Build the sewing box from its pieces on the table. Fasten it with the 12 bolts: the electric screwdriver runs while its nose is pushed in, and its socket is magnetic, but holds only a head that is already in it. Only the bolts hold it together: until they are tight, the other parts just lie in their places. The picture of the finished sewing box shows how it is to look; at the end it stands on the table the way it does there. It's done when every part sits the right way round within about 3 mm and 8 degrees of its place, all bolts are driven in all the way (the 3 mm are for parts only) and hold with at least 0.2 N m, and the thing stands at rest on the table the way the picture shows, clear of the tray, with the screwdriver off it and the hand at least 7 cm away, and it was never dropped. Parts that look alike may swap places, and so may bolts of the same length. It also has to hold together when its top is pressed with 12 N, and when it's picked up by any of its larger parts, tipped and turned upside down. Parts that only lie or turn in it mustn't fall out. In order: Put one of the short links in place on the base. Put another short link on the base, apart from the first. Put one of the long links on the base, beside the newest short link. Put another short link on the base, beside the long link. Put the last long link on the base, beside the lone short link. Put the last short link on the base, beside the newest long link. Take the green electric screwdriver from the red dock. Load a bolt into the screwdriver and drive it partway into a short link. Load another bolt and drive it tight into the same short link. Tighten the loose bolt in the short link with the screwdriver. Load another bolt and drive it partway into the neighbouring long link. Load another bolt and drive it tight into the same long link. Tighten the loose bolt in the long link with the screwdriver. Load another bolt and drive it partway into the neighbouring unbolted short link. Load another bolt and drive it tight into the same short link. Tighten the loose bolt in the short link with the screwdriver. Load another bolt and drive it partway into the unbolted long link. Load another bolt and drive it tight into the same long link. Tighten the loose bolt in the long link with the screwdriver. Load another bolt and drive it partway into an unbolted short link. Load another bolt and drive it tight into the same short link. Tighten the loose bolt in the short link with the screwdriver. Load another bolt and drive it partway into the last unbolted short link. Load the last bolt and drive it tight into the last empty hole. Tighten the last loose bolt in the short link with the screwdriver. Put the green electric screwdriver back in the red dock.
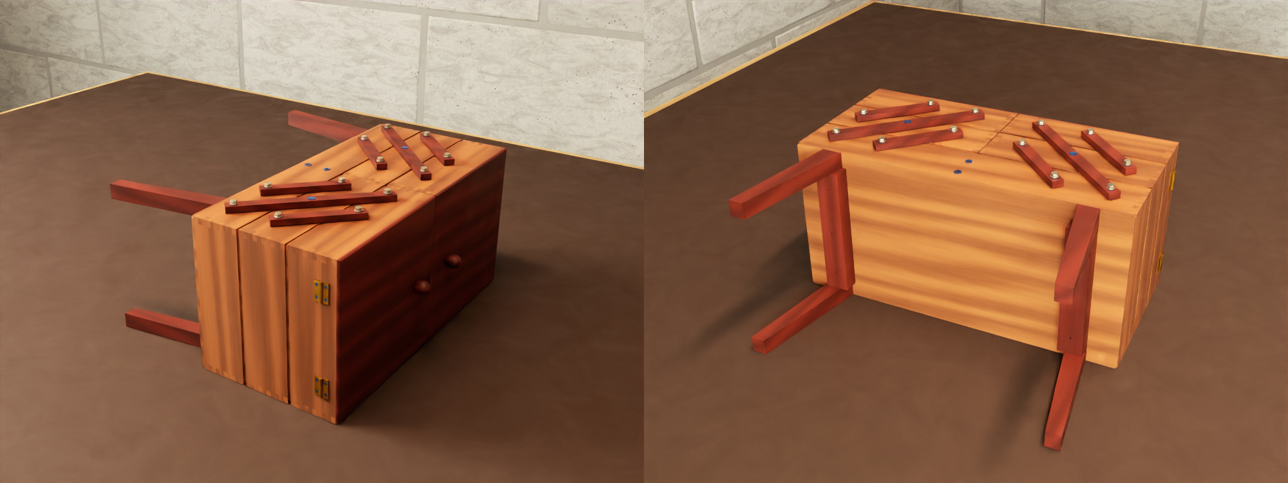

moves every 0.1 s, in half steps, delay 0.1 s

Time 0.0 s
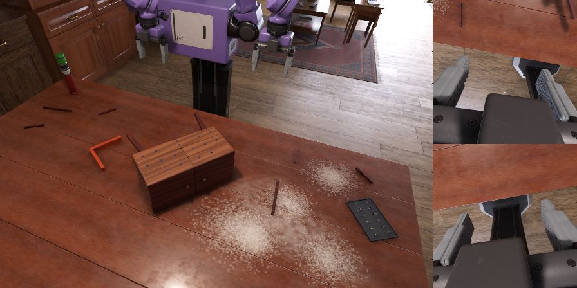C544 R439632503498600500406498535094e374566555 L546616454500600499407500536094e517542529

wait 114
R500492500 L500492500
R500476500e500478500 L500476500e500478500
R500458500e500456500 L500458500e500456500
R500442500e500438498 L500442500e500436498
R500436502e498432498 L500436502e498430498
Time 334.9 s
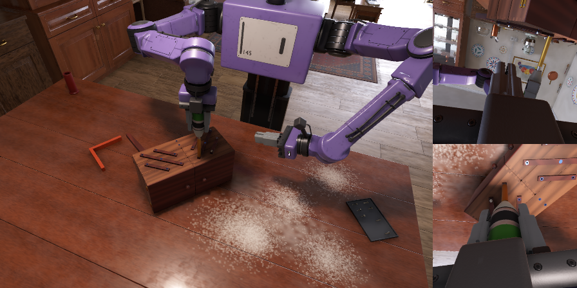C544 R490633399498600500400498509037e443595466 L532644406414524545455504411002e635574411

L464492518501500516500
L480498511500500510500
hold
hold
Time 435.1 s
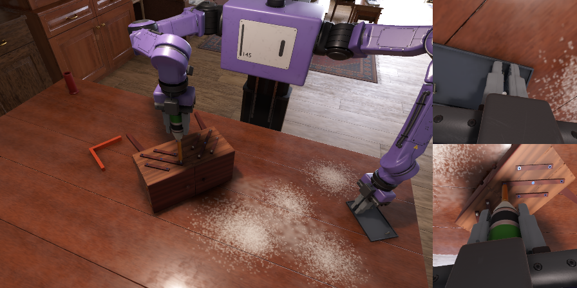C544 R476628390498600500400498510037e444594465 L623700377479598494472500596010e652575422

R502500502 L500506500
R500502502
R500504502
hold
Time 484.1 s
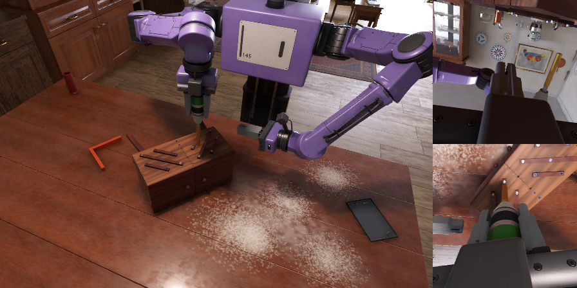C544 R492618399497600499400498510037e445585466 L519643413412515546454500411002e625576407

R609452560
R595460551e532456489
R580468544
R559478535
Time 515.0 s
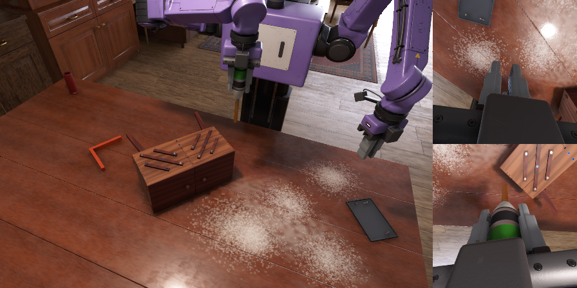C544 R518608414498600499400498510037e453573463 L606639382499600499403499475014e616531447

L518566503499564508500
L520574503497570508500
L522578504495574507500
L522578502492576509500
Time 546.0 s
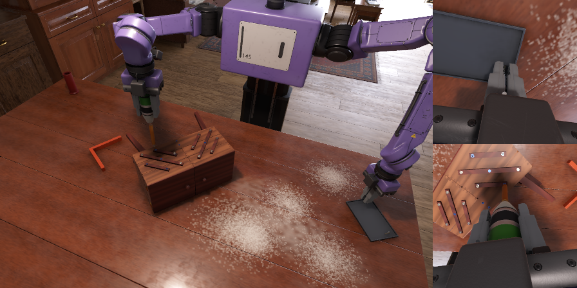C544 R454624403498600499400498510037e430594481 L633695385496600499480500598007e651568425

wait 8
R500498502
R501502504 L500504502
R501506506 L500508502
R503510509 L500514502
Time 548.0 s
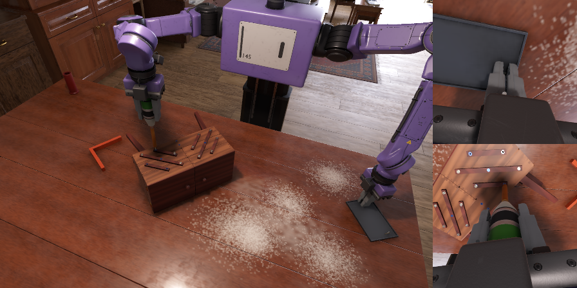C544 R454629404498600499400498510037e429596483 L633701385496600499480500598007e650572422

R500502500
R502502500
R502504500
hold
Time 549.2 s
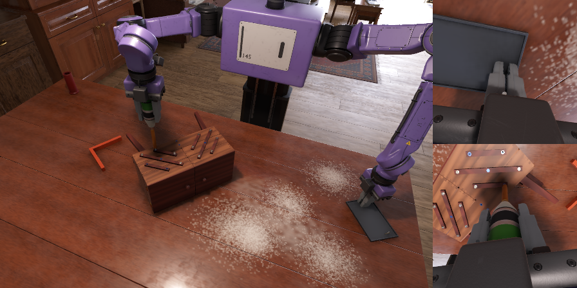C544 R454630404498600499400498510037e429596483 L633701385496600499480500598008e650572422

R502504500
R502506500e500512498
R500504502
R498504502
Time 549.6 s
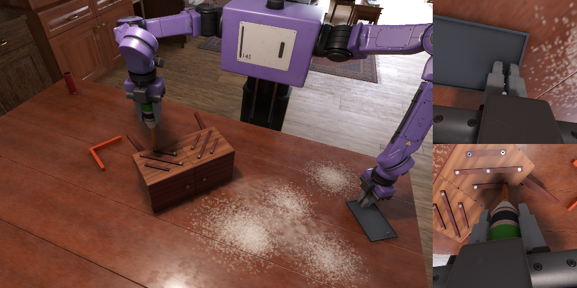C544 R454631404498600499400498510037e429598483 L633701385496600499480500598009e650572422

L500500502500500500503
R498500500 L500500502500500500503
R500500498 L499500504500500500496
R502500498 L501500504
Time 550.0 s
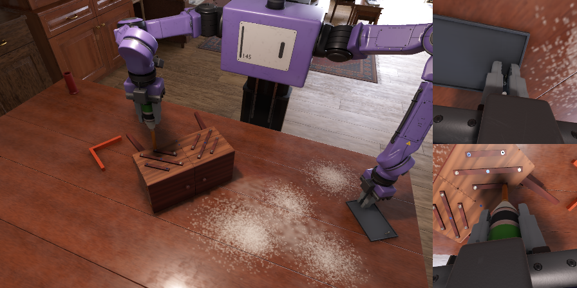C544 R454631404498600499400498510037e429598482 L633701385496600499480500598005e650572422

hold
R504500501 L504502499
R504500503
R501500504
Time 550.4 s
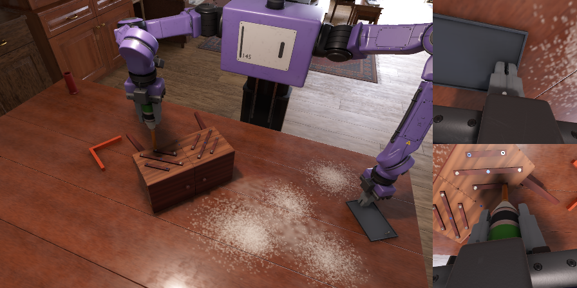C544 R454631404497600499400497510037e430598482 L633701386496600499480500598004e650572422

L502500500500500500495
R497500504
hold
R498500500
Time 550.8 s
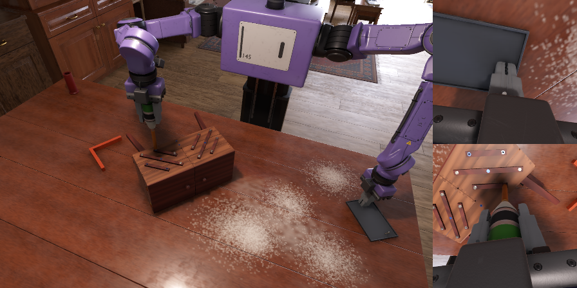C544 R454631404498600499400498510037e429598483 L633701386496600499480500598002e650572422

hold
hold
R500500500
hold
hold
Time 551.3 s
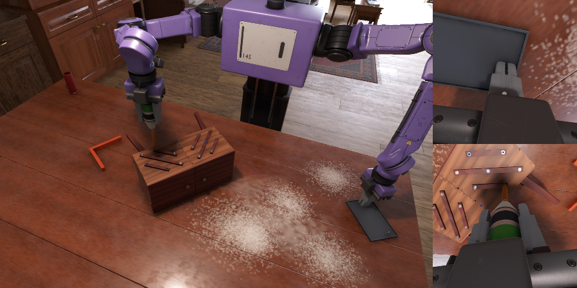C544 R454631404498600499400498510037e429598483 L633701386496600499480500598002e650572422

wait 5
R500502500
R500506500
R500508500 L500498500
R500510500 L498496500
L498492500
R498508500 L498488500
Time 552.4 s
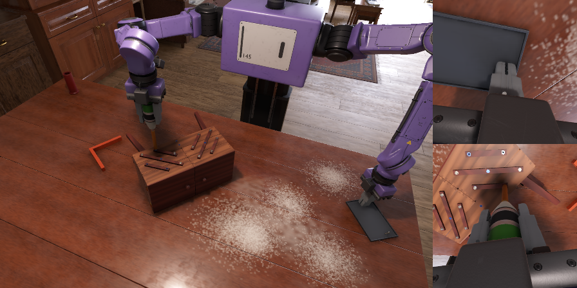C544 R454632404497600499400498510037e429598483 L633700386496600499480500598002e650572422

R498508500 L500484500
L500480500
L500478500e508488512
L500478500
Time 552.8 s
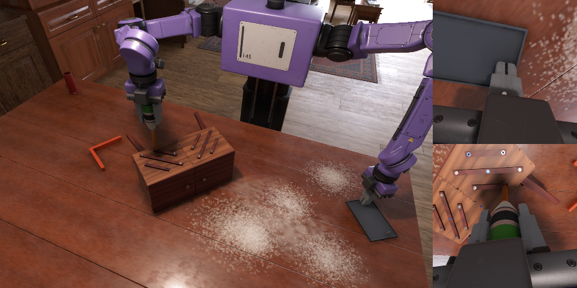C544 R454632404498600499400498510037e429598483 L633698386496600499480500598002e650570423

L498480500
L500482500
L498484500
L500486500
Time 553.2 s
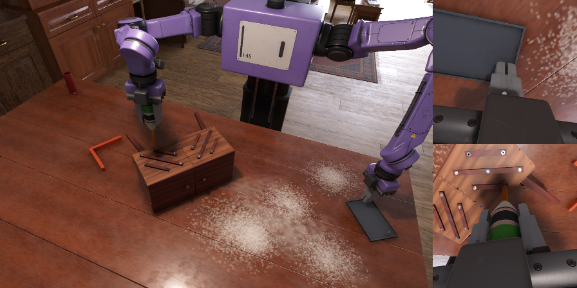C544 R454632404498600499400498510037e429598483 L633695386496600499480500598002e651568426

L498490498
R500506500 L500492498
hold
hold
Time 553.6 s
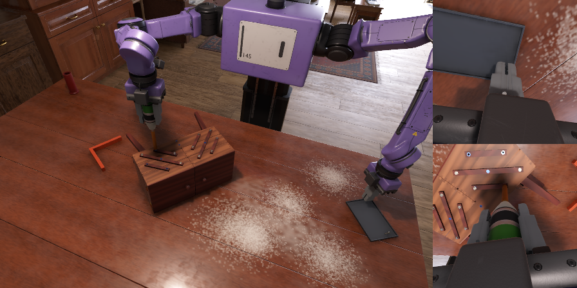C544 R454632404497600499400498510037e429598483 L634693386496600499480500598002e651567426

hold
hold
hold
hold
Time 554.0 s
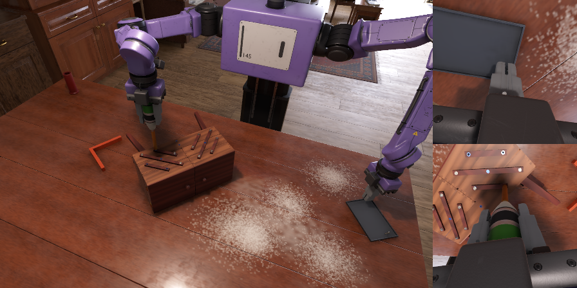C544 R454632404497600499400498510037e429598483 L634693386496600499480500598002e651567426

hold
hold
hold
hold
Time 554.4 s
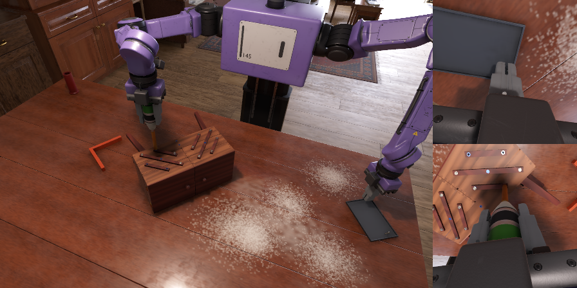C544 R454632404497600499400498510037e429598483 L634693386496600499480500598002e651567426

hold
L496496501502498500500
R500506500 L483488505503490505500
R500508500 L466476508508478510500
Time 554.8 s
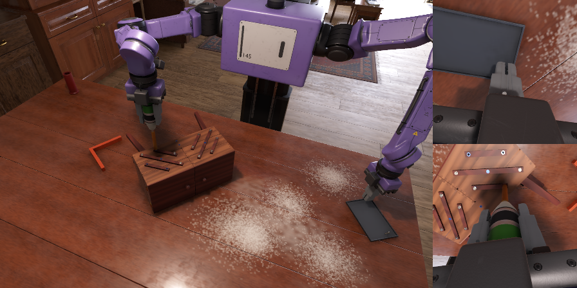C544 R454632404497600499400497510037e429598483 L633693386496600500479499598002e651566426

L447466515513466517500
R498510500 L429458520519454522500
L413454523524444525500
L402452526530438528500e510496514
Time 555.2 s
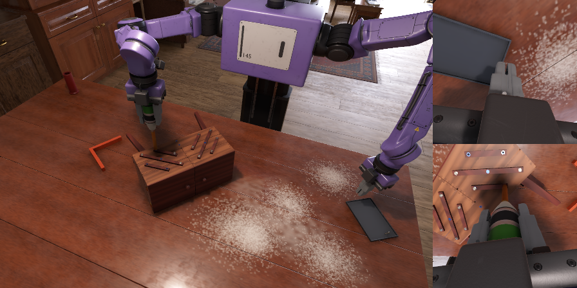C544 R454632404497600499400497510037e429598483 L625688388487599505462491592002e652565428

L395450522534436528500
R498508500 L393450520538434527500
R500508500 L390450511540436525500
L389452509545436524500
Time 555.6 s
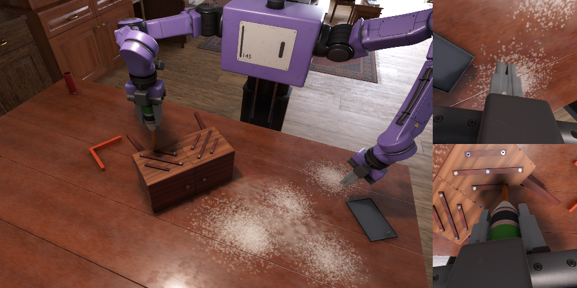C544 R454633404498600499400498510037e429599483 L606678392467593515433466566002e652564429

L389452507547438522500
L389452507549438521500
L388452511553440520500e488516478
L388454515556442518500
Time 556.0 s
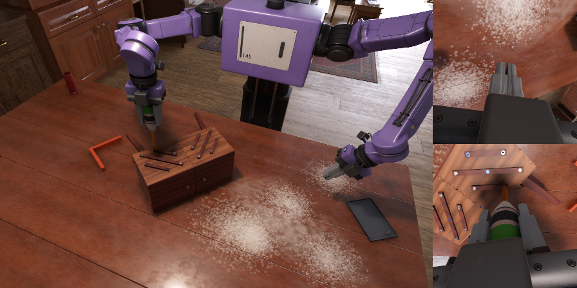C544 R454633404497600499400498510037e429599483 L590671393452585523422447534002e650564427

L389452521558446516500
L390452525560448515500
L393450530563450513500
L395452534567454512500
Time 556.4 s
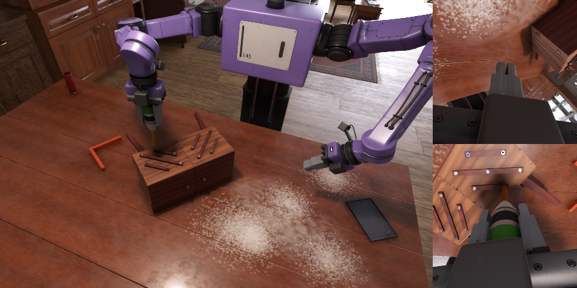C544 R454633404497600499400498510037e429599483 L570662396436570532424436487002e646567422

L400452539569456510500
L403454544569460510500
L407452545572462508500
L409454545574466507500
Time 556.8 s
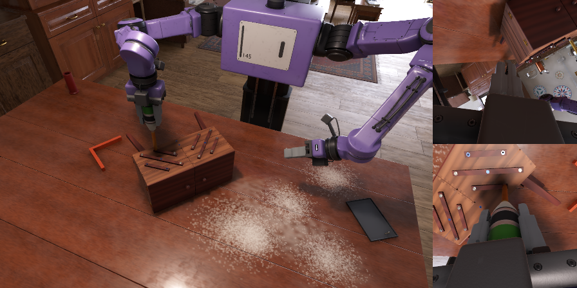C544 R454633404498600499400498510037e429599483 L556655401425555538434443452002e644568419

L408454541576468505500
L405456534576472505500
L408460527572476505500
L413464521568480504500
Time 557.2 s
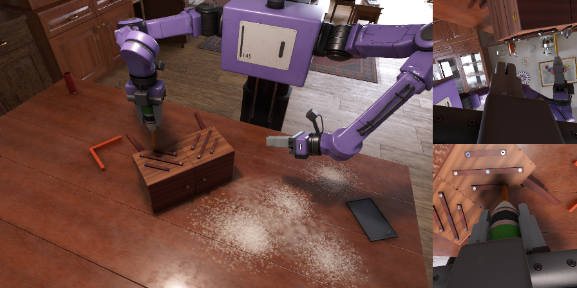C544 R454633404497600499400498509037e429599483 L541648407417535543446467423002e640571415

L426472517558486504500
L438478516548490502500
L454488510536492502500
L468496507526494501500
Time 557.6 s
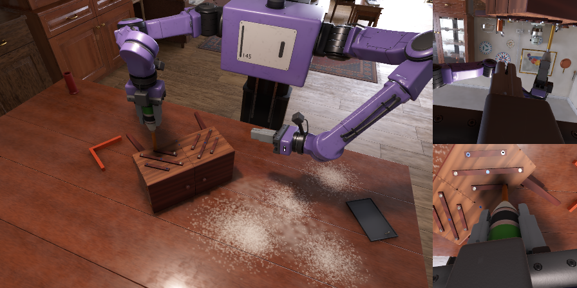C544 R454633404498600499400498509037e429599483 L529643409413519545452492412002e634576411

L481500503
hold
L496500499502500500500
hold
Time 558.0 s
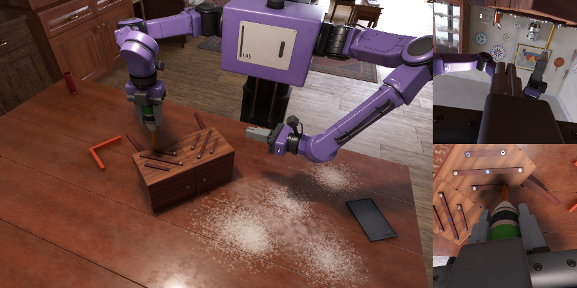C544 R454633404497600499400498509037e429599483 L526643410412515545454499411002e632579409

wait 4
R500504500
R500496500
R500484500
R500470500
R504456499e505482493
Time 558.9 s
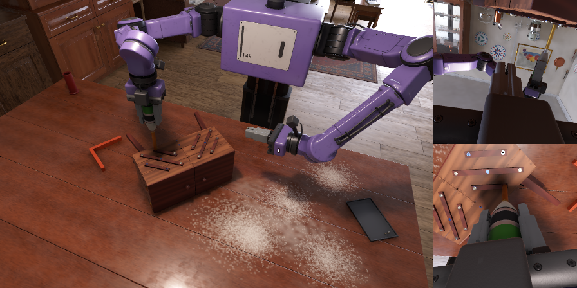C544 R454632404498600499400498510037e429598483 L526643409412515545454499411002e632579409

R523448494
R546452490
R568468483
R575486479
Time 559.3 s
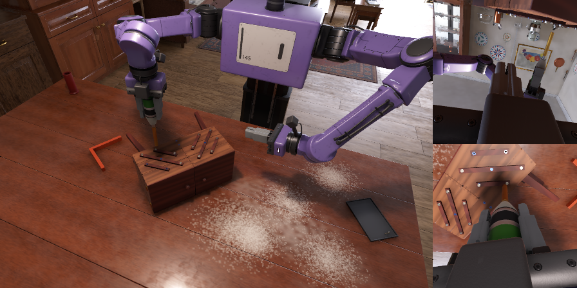C544 R458625403498600499400498510037e432594479 L526643409412515545454499411002e633580409

R568508481e522500465
R555520485
R534526494
R517524497
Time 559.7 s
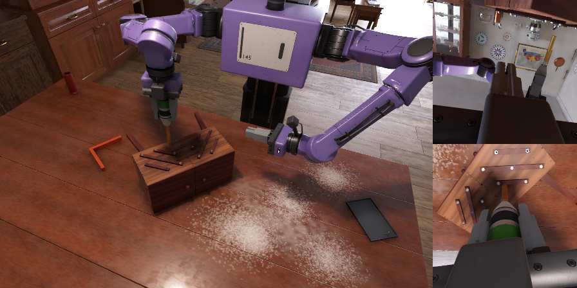C544 R468625401497600499401497510037e434593475 L526643409412515545454499411002e632579409

R506516499
hold
hold
hold
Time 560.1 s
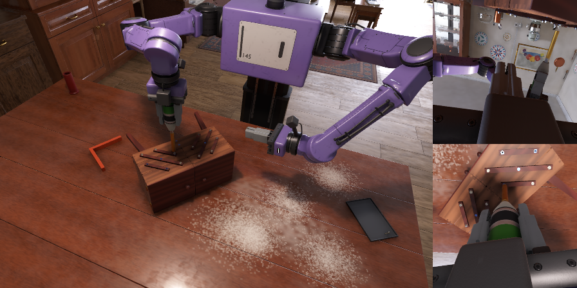C544 R470629400498600499400498510037e435595475 L526643409412515545454499411002e632579409

hold
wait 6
R502502502
R502504502
R502506502
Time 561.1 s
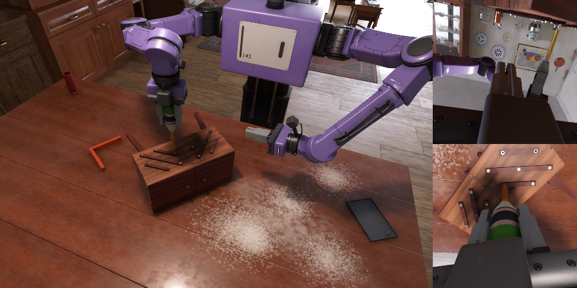C544 R470629400498600499400498510037e435595475 L526643409412515545454499411002e632579409

R502506500
R502508500
R502510500
R502510502
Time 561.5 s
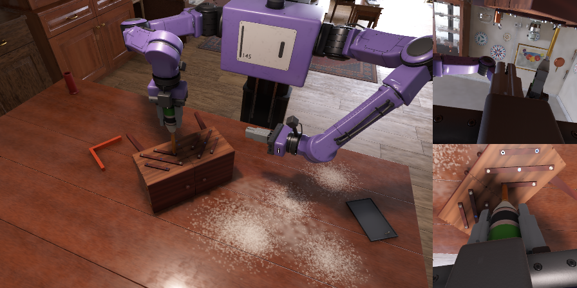C544 R470631400498600499400498510037e435596475 L526643409412515545454499411002e632579409

R500508502
R500508500
R498510498
R500508498
